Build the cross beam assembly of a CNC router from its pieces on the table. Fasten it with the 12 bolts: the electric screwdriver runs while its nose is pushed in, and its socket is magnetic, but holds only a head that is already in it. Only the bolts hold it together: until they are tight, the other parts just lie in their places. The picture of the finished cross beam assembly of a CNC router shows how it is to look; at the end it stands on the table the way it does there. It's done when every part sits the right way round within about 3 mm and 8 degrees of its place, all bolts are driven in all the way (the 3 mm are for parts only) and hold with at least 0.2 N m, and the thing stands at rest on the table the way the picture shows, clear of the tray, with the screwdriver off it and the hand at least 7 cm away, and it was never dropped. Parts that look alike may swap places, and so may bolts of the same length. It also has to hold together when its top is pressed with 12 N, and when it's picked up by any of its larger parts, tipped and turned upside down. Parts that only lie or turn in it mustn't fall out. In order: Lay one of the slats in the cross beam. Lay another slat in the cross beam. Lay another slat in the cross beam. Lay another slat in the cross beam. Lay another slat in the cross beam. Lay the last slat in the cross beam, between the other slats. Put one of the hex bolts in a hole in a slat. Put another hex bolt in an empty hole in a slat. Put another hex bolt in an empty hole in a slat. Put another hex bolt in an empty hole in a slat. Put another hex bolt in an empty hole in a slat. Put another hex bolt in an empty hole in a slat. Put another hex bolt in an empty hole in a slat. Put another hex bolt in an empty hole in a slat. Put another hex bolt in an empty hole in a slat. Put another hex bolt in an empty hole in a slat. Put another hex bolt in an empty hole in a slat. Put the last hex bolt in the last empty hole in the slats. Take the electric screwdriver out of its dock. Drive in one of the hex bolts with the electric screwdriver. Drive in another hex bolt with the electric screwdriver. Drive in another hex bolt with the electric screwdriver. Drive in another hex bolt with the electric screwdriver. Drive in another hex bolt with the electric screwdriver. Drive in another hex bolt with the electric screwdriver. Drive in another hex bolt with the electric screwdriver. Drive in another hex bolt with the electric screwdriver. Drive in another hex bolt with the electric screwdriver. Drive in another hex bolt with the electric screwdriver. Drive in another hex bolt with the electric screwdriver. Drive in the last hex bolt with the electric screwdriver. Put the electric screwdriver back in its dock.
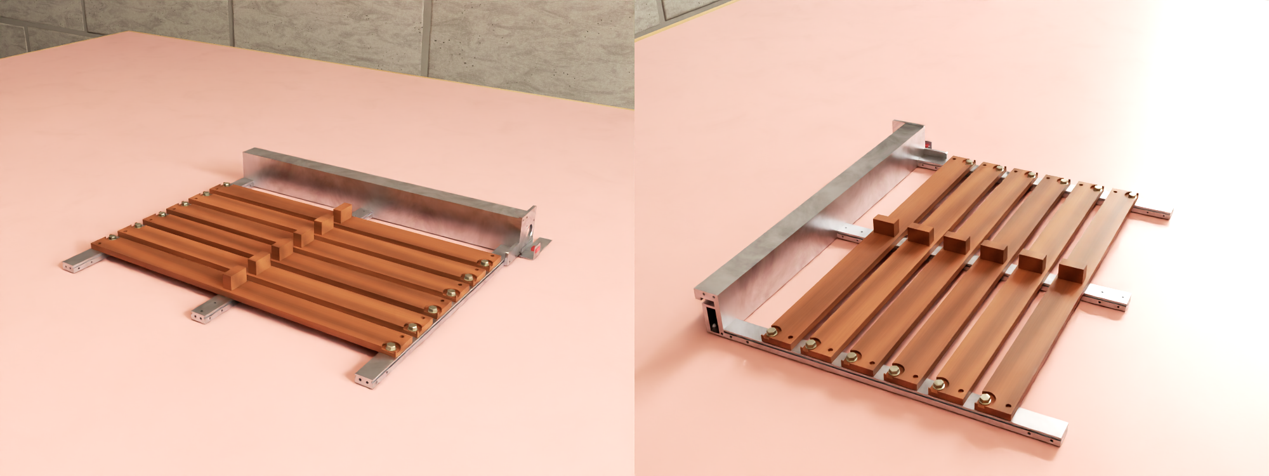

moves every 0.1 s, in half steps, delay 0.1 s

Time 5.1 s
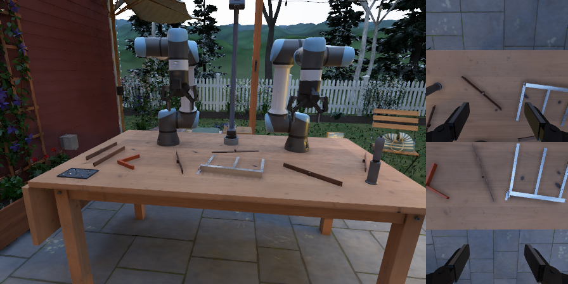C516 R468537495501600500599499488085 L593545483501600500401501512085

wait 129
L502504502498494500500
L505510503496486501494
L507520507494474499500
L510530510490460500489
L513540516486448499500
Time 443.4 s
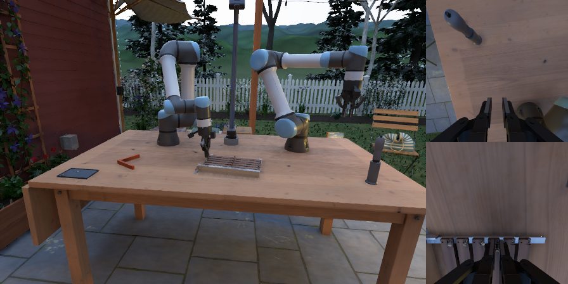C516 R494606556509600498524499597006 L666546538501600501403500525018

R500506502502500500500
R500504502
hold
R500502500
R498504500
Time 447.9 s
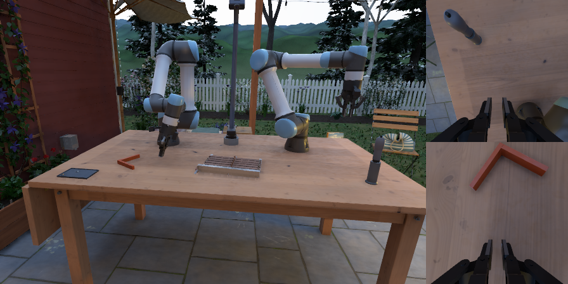C516 R431600538468594490502511599015 L666546538500600501403500525018

R397502470499490525500
R395502473499490525504
R396500475499492525500
R398500474499492527500
R398498474499492527500
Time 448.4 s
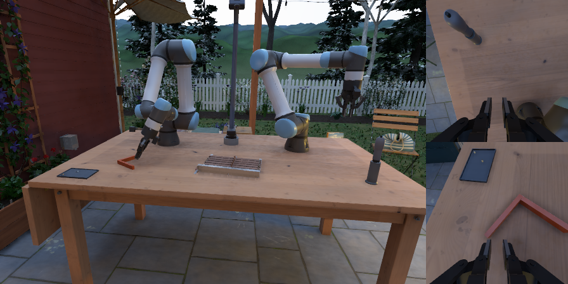C516 R403600531450586486492511599019 L666546538500600501403500525018

R397500472500492524500
R397502470500492524500
R397502472501492526500
R398500476501492526500
R400500474501492526500
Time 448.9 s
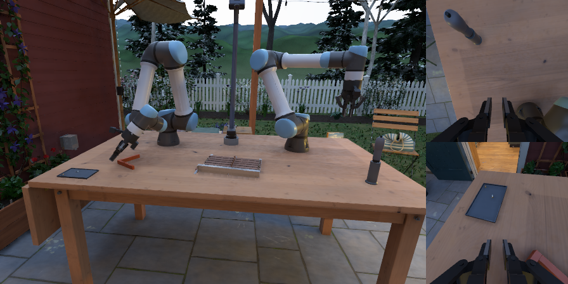C516 R375600524434573483482507598019 L666546538500600501403500525018

R401502472500492524500
R405510469502494522500
R411520470502496520500
R429528477501496516500
R446532484500496512500
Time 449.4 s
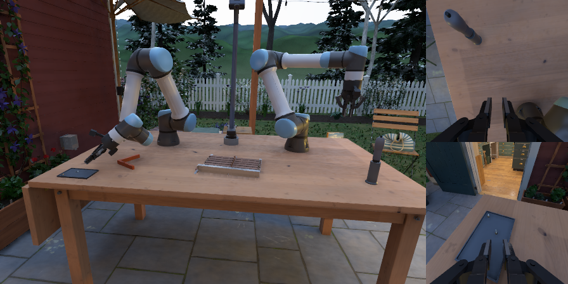C516 R350602516423561481476501597019 L666546538500600501403500525018

R466528490
R483522495499500504500
R493512497
hold
hold
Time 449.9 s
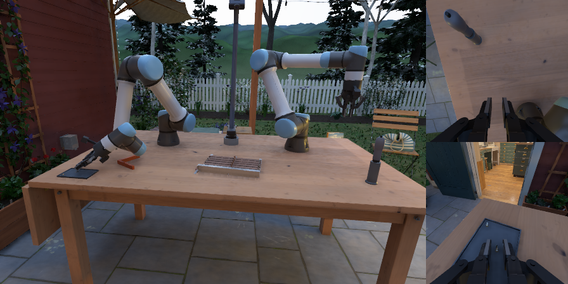C516 R343607514421557480476500597019 L666546538501600501403500525018

hold
hold
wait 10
R500500500500498500492
hold
R500502498500498500500
